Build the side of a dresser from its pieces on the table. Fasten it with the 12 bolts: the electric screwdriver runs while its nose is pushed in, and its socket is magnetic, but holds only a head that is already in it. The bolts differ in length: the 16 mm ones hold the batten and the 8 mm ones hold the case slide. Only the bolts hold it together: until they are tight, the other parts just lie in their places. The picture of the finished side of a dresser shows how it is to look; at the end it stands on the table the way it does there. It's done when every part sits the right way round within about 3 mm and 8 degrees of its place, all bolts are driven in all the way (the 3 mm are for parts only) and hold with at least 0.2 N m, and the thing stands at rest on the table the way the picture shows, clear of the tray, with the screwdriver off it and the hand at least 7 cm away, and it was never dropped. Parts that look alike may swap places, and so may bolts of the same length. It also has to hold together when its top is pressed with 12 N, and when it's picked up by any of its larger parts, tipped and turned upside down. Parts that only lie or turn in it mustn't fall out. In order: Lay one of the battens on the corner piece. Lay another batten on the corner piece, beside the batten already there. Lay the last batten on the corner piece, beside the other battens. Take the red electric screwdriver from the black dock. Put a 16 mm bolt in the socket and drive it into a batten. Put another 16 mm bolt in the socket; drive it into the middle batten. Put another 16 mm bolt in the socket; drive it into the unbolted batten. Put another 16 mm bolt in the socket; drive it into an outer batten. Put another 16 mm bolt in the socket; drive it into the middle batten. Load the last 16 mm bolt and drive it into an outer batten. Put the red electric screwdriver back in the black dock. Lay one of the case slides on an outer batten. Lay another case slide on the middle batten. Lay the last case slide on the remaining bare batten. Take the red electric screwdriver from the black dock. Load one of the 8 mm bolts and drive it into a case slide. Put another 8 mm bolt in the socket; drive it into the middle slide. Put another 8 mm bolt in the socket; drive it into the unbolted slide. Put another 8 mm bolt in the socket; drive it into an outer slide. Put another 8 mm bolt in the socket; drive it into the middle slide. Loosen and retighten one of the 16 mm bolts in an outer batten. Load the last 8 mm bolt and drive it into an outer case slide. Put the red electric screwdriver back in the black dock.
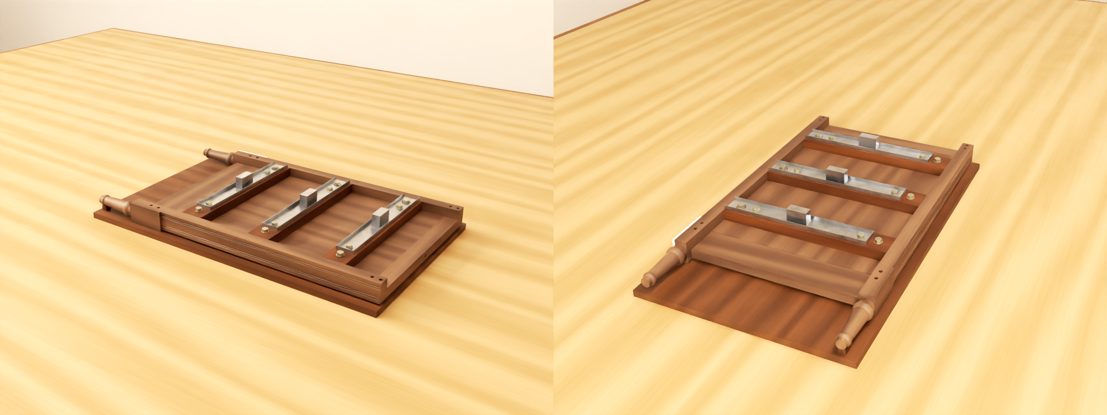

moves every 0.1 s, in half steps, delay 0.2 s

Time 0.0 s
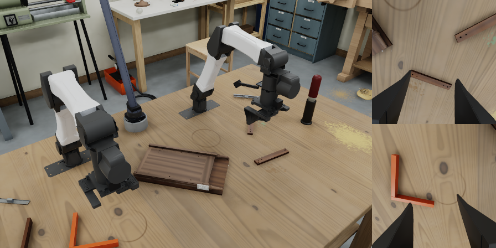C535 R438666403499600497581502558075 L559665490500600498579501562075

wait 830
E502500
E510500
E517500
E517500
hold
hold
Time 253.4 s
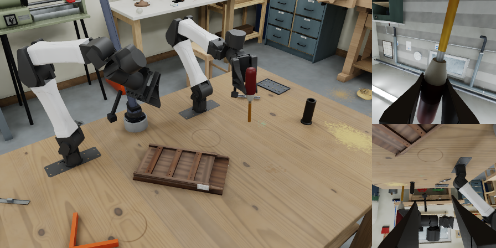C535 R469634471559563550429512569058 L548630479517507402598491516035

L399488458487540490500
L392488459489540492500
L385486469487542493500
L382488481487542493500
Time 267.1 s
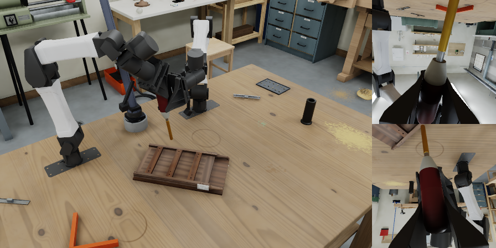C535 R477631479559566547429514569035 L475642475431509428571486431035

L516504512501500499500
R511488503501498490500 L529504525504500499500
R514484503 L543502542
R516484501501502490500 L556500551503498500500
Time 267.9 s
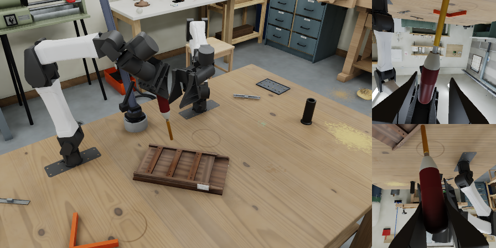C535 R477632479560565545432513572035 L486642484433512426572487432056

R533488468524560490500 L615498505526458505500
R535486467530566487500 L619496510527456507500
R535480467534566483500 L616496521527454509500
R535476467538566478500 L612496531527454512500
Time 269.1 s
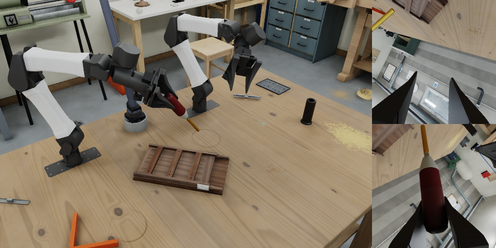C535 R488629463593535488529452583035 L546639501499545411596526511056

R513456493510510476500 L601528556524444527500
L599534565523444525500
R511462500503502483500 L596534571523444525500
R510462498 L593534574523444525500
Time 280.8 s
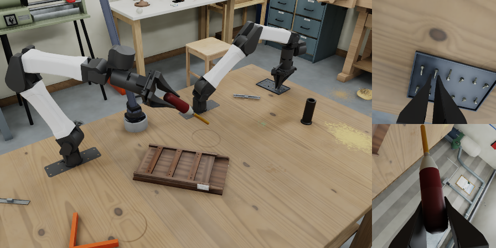C535 R489626460594527478535437570035 L609693601501600500431501572010

L501506501
L500506503
L500506503
hold
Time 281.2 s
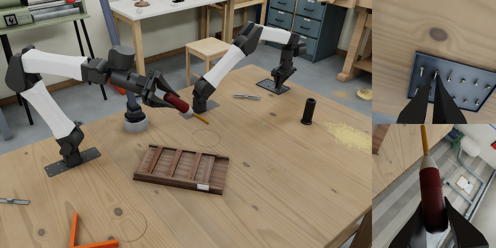C535 R489626460594527478535437570035 L610693601502600501431501572010

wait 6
L499502501
hold
L500502500
L500502500499500501497
hold
L501500501500500500497
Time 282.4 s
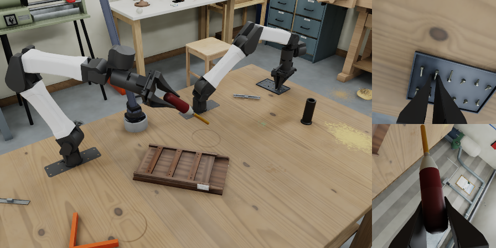C535 R489626460594527478535437570035 L610694601502600501431501572010

hold
hold
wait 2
L500502500500500500508
hold
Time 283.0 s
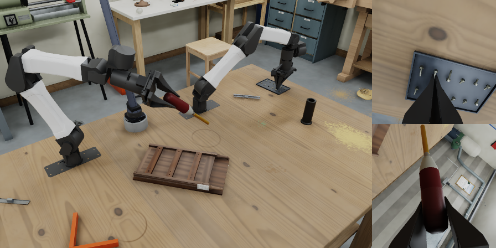C535 R489626460594527478535437570035 L610694602501600501431500572002

L500502500
L500502500500500500508
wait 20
R511464500 L500500500
R518468504500498483500 L500496500
R526474511495494482500 L500490500
R543482522490490479500 L501478490
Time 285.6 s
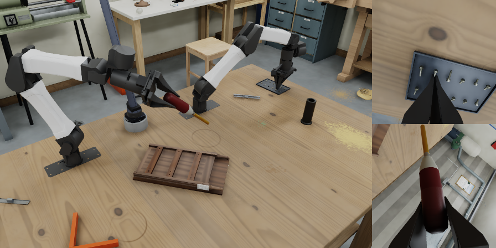C535 R489626460594527478535437570035 L610694602501600501431500572002

R557492533487484476500 L500466477497502500500
R567500543484480473500 L499462458494502500500
R566504547481478473500 L496464438492504500500
R553498543485482475500 L492470414489504500500
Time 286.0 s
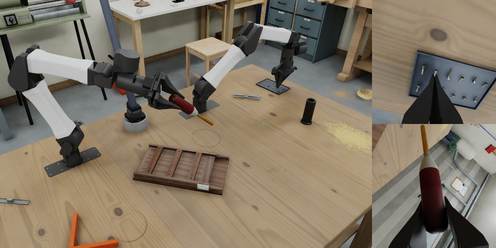C535 R494629464595524482529440575035 L610690600501600500431501572002

R536488532491486478500 L487476396486504500500
R523474519 L483480389484506502500
L479484390484506502500
L471484392484506502500
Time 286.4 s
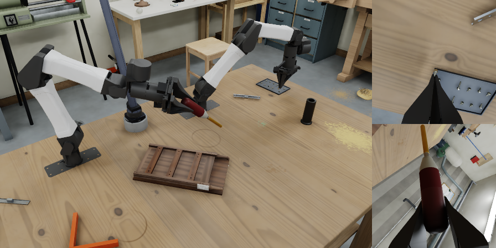C535 R502636471598518492516447583035 L608684585501600493433505574002

L463484392485506504500
L455484397485506504500
L449484403486504506500
L443484406486504506500
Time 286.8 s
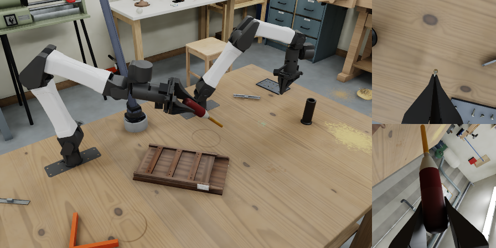C535 R503637472598518493515447584035 L603681564499599483436512576002

L438486403486504506500
L433490402486506509500
L432494401487506510500
L432500398486506512500
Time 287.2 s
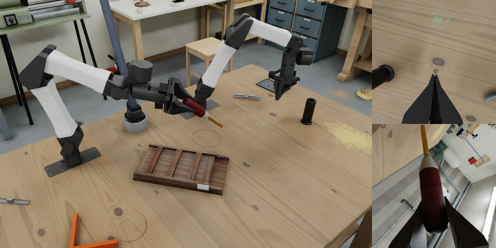C535 R503637472598518493515447584035 L593677546494596474438517577002

L435502395486506512500
L436504396487506513500
L438502403489506514500
L431502411490506516500
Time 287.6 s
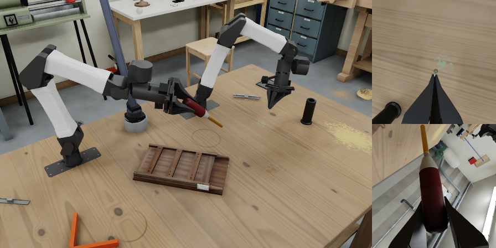C535 R503637472598518493515447584035 L580677526486593466441520578002

L425500416492506517500
L417500422492506517500
L411500428493506518500
L407500432495508520500
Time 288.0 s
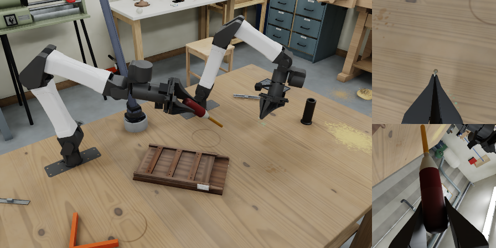C535 R503637472598518493515447584035 L567677509476589461442519580002

L407496438496508521500
L410492446497506520500
L417488456499506516500
L432488467500504511500
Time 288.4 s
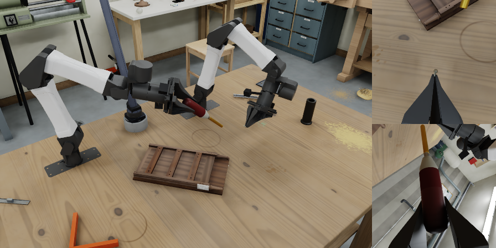C535 R503637472598518493515447584035 L550677496463584460445515582002

L444488477500502508500
L462488485
L474490492
L487494496
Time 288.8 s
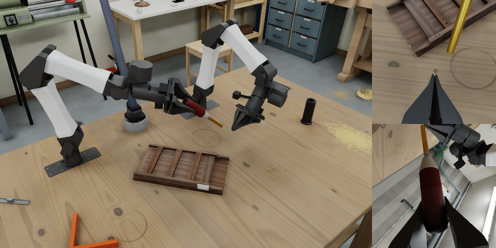C535 R503637472598518493515447584035 L537674489455580461446510583002

hold
L499498499
hold
hold
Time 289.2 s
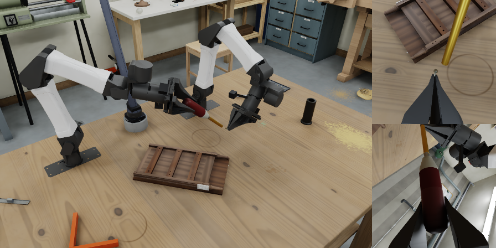C535 R503637472598518493515447584035 L534673488454580461446510583002

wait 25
L494498500
L487496502
L484494502
L486492500
L489494500
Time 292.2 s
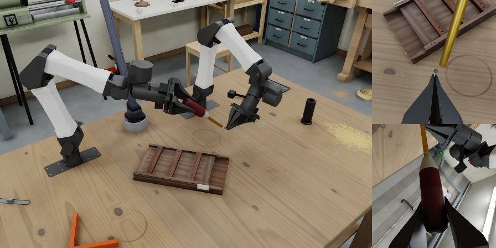C535 R503637472598518493515447584035 L532673488454580461446510583002

L492496500
L494496500
L496494499
hold
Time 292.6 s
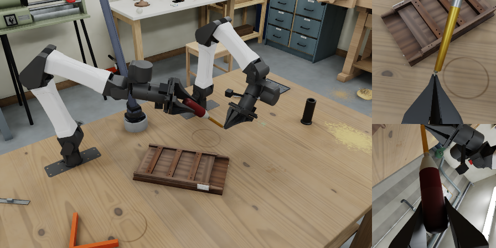C535 R503637472598518493515447584035 L531672488454580461446510583002

L499496499
hold
L499496496
hold
L499494501
L499494501
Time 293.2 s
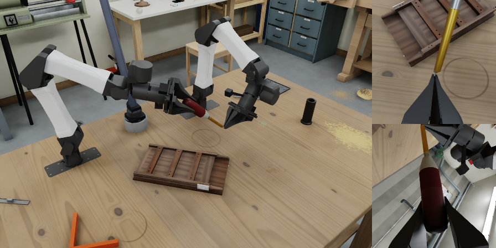C535 R503637472598518493515447584035 L530672488455580461446510583002

L499496499
hold
hold
L496496499
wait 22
L499500501
hold
L494498500
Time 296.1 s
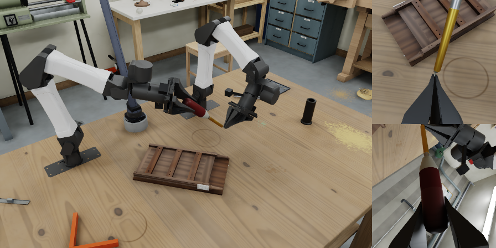C535 R503637472598517493515447584035 L531671488455580461445510583002

hold
L496496499
hold
L499494496
hold
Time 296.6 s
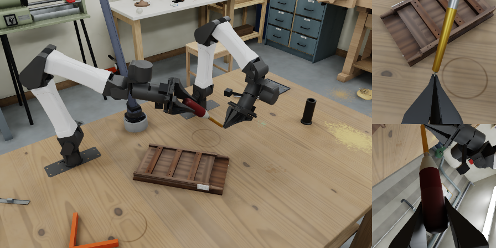C535 R503637472598517493515447584035 L530672489455580461445510583002

L500494497
L500496500
L497496497
L493496496
hold
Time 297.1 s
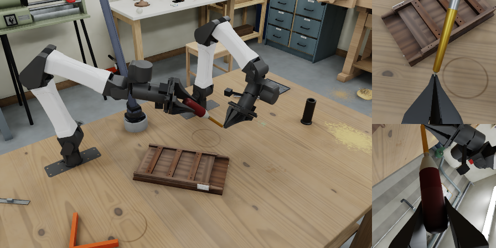C535 R503637472598517493515447584035 L530671489455580461446510583002

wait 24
L497496500496498501500
R510462504504502484500 L497496500494496500500
R511462503507506487500 L497496500494494500500
R510464501510506487500 L496498499494494500500
